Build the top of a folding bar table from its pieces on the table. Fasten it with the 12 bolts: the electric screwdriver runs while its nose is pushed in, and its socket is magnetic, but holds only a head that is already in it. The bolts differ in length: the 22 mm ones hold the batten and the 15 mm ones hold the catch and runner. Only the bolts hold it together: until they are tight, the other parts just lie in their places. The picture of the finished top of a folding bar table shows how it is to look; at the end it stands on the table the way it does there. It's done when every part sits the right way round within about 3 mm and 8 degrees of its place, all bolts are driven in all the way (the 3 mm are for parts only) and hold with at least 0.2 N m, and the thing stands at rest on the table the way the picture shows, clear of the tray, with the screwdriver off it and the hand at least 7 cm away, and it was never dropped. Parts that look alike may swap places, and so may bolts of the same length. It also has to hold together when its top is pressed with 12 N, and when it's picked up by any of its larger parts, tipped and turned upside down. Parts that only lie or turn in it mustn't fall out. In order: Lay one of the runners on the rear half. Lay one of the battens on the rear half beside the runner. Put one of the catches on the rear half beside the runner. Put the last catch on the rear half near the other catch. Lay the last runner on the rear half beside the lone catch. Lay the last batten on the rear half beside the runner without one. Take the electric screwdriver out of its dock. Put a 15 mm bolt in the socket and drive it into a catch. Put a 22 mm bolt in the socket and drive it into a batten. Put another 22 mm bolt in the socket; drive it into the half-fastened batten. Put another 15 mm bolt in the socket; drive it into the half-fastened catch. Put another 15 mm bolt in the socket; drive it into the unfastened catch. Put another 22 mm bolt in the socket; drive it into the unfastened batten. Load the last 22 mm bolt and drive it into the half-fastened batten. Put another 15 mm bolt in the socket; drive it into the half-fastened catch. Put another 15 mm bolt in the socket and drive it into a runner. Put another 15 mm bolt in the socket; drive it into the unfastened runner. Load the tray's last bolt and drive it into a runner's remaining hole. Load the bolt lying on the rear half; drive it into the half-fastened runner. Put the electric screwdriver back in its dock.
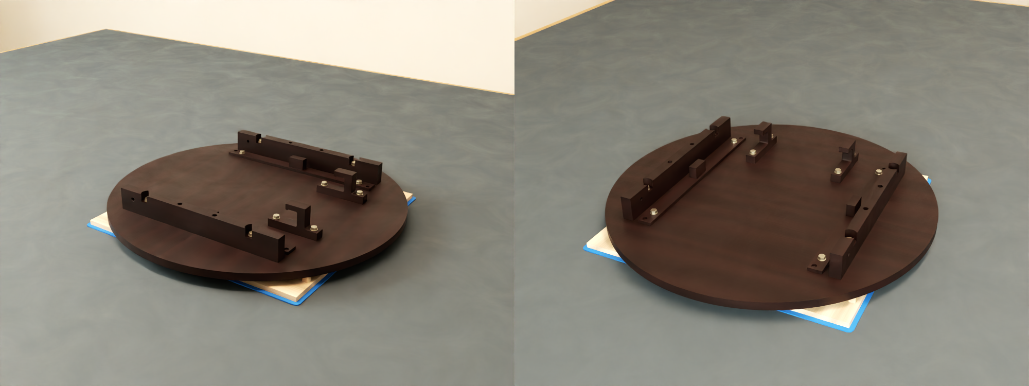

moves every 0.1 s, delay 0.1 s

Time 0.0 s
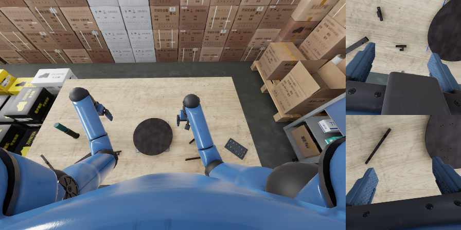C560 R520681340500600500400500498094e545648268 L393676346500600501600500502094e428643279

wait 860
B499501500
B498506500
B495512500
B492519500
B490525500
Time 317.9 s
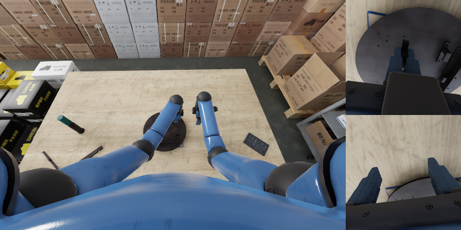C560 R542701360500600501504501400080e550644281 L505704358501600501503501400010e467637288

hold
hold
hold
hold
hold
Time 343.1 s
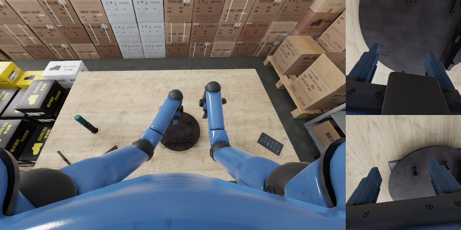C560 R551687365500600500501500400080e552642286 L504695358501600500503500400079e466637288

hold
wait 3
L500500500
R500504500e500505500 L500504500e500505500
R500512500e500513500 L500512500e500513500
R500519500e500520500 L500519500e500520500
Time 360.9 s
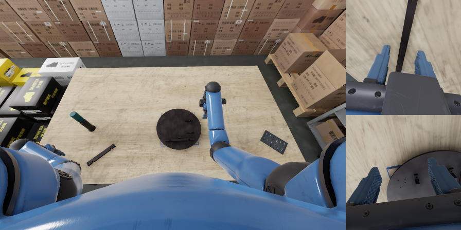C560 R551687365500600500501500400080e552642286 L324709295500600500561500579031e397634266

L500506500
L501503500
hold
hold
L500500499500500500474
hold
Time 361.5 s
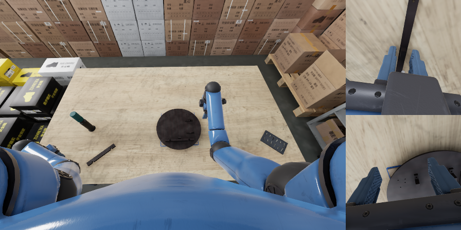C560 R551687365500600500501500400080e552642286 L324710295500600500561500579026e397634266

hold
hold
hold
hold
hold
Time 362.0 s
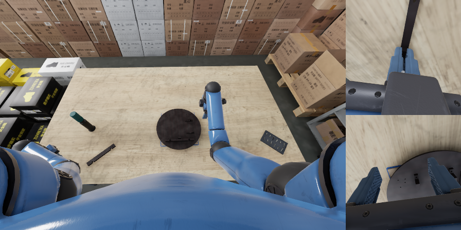C560 R551687365500600500501500400080e552642286 L324710295500600500561500579007e397634266

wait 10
L500499500
L500496500
L500492500
L500485500
L500478501
L504474502500501500500
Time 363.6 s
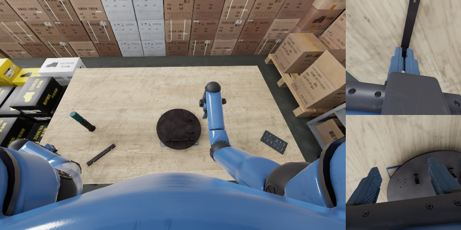C560 R551687365500600500501500400080e552642286 L324705295500600500561500579007e398635265

L509474503500503500500
L519481506500507500500
L529488510500512500500
L538494514500515499500
L544498516500517499500
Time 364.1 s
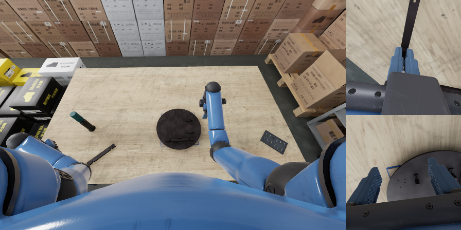C560 R551687365500600500501500400080e552642286 L334695299499600500571501570007e405639264

L547500516500519499500
L547501516500519500500
L548501516500519500500
L548501517500519499500
L548500517500519499500
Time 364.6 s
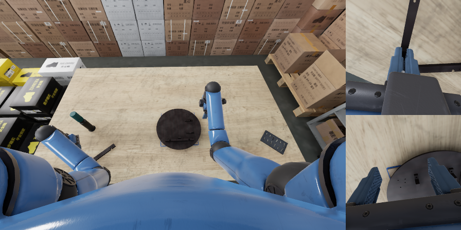C560 R551687365500600500501500400080e552642286 L363695309499600500593501538007e426647260

L547500517500519499500
L547501517500518499500
L546501518500518499500
L546500517501519499500
L547500516501519499500
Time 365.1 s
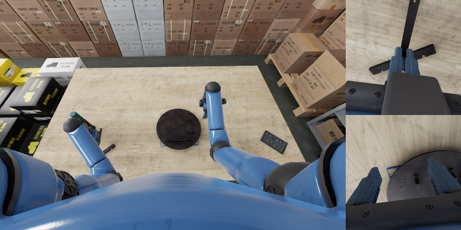C560 R551687365500600500501500400080e552642286 L386695318500600500600500506007e435649257

L547499516500519500500
L547499517500519500500
L546499517500519499500
L546499517500518499500
L546499517500518499500
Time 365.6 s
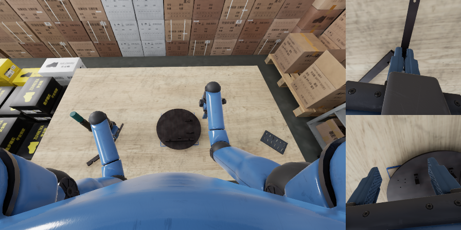C560 R551687365500600500501500400080e552642286 L412695326499600500595501470007e441650254

L546499516500519499500
L546500516500519499500
L546501516501519499500
L547500517501519499500
L548499519500518499500
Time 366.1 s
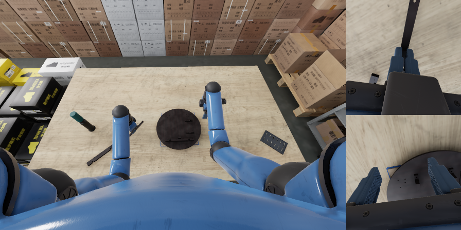C560 R551687365500600500501500400080e552642286 L438695335500600500579500438007e444650256

L548499519500518499500
L547499518500519499500
L547499518500519500500
L547498518500519500500
L547498517500519499500
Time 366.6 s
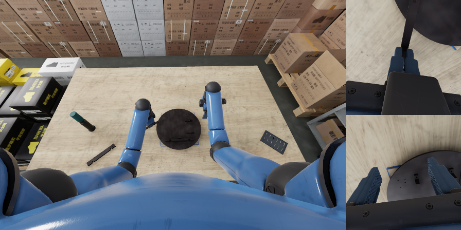C560 R551687365500600500501500400080e552642286 L464695344499600500552500415007e448648266

L547499517500519499500
L548499517500519499500
L547499517501518499500
L543499516501517500500
L538499515500515500500
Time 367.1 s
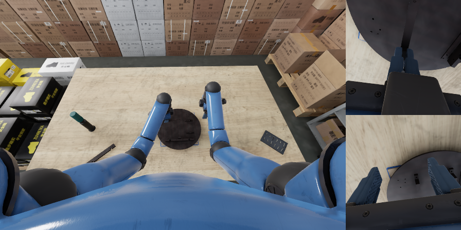C560 R551687365500600500501500400080e552642286 L490694354500600500519500402007e458643279

L528499511500511499500
L517500507500507499500
L508500503500504500500
hold
hold
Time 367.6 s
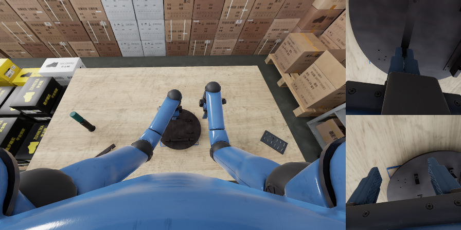C560 R551687365500600500501500400080e552642286 L502694358500600500503500400007e466638287

hold
hold
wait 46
L502500501
L503501503
L506501508
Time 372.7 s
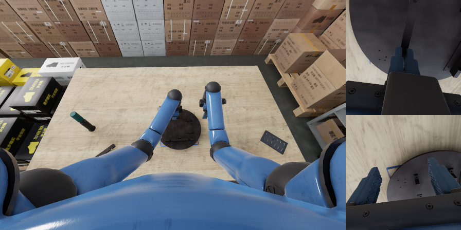C560 R551687365500600500501500400080e552642286 L502694358500600500503500400007e466638287

L509502512
L511504514
L510507514
L508510512
L506512508
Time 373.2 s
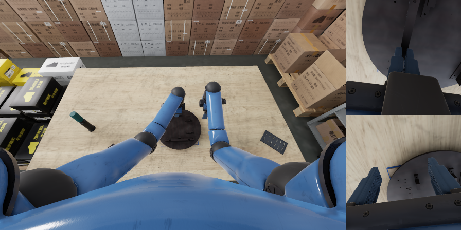C560 R551687365500600500501500400080e552642286 L507697365499600499503499400007e470632294

L503512504
L501512501
L500509500
L500505499
L500502500
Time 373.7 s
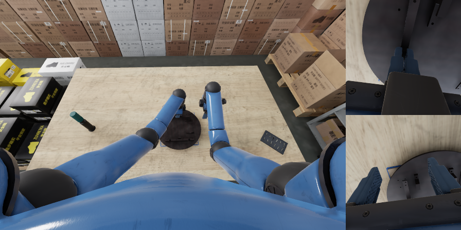C560 R551687365500600500501500400080e552642286 L508703367500600500503500400007e472629298

hold
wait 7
L500501499
L500503500
L500504500
L500503500
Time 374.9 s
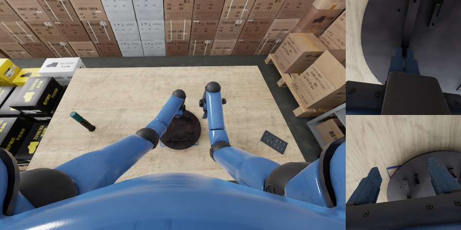C560 R551687365500600500501500400080e552642286 L508704367500600500503500400007e472629298

L500502500
L499503499
L499504499
L499505499
hold
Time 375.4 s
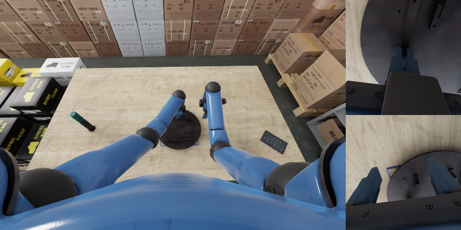C560 R551687365500600500501500400080e552642286 L508706367500600500503500400007e472629298

hold
hold
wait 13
L499504499
L499503499
L499502499500500500500
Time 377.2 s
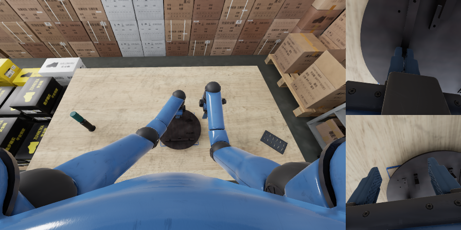C560 R551687365500600500501500400080e552642286 L508706367500600500503500400007e472629299

L499501500
L499500500500500500515
L500500500500500500510
hold
hold
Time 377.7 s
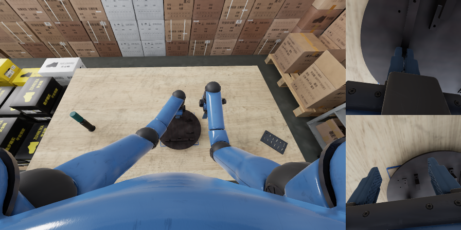C560 R551687365500600500501500400080e552642286 L508706367500600500503500400012e472629298

hold
hold
L500499499
L500496500
L500492500
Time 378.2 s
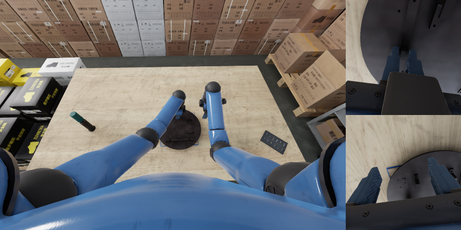C560 R551687365500600500501500400080e552642286 L508705367500600500503500400017e472629298

L500485500
L500480499500500500540
L500476499500500500540
L500476499500500500540
L500482500500500500540
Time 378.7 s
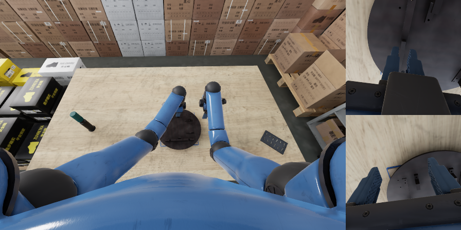C560 R551687365500600500501500400080e552642286 L508694367500600500503500400032e471631296

L500489500500500500540
L500495500499500500533
hold
L500499500500500500500
hold
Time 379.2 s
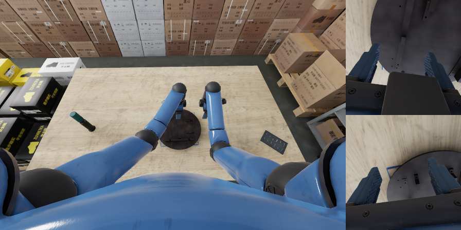C560 R551687365500600500501500400080e552642286 L508691367500600500503500400079e471631296

hold
hold
hold
hold
hold
L500500500
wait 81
B500493500
B500481501
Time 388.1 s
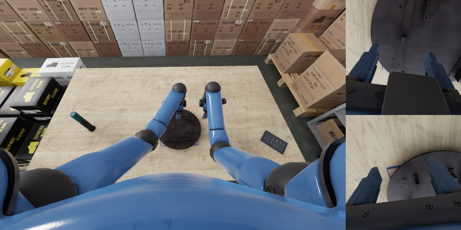C560 R551687365500600500501500400080e552642286 L508691367500600500503500400079e471631296

B500472501
B500472501
B500480500
hold
hold
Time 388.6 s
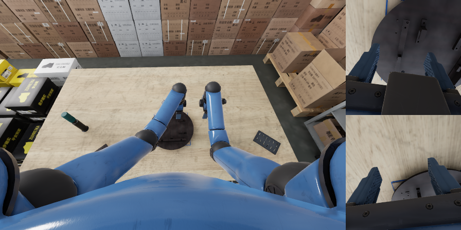C560 R549688365499600500501500400080e548642286 L506691367499600500503500400079e468631296

hold
hold
hold
hold
hold
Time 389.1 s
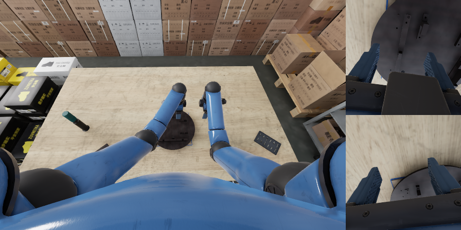C560 R551687365500600500501500400080e552642286 L508691367500600500503500400079e471631296

hold
hold
hold
hold
hold
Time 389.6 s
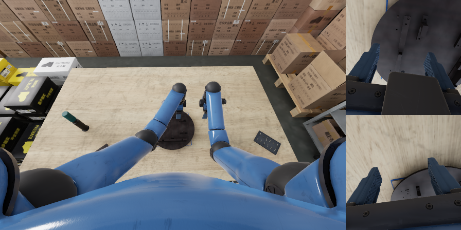C560 R551687365500600500502500400080e553642286 L508691367500600500503500400079e472631296

hold
hold
hold
hold
hold
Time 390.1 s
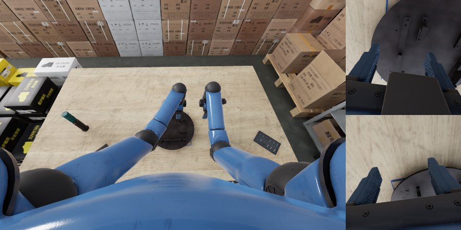C560 R551687365500600500501500400080e552642286 L508691367500600500503500400079e471631296

hold
hold
hold
hold
hold
hold
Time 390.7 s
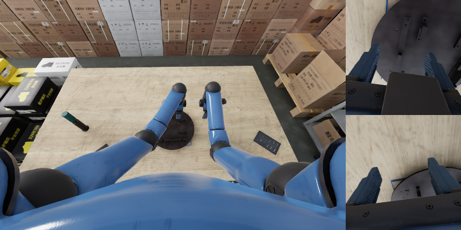C560 R551687365500600500501500400080e552642286 L508691367500600500503500400079e471631296

hold
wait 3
L498500499
L493500496500499500500
L485500492500498500500
L475501487500496500500
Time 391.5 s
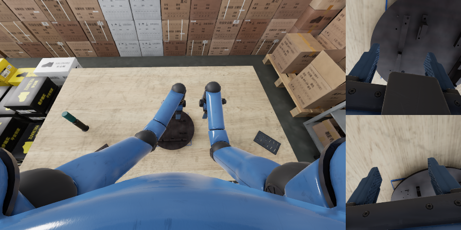C560 R551687365500600500501500400080e552642286 L506691365500600500504500400079e469633294

L466502484500495500500
L460503481500494500500
L457503479500494500500
L457502478500494500500
L458501479500494500500
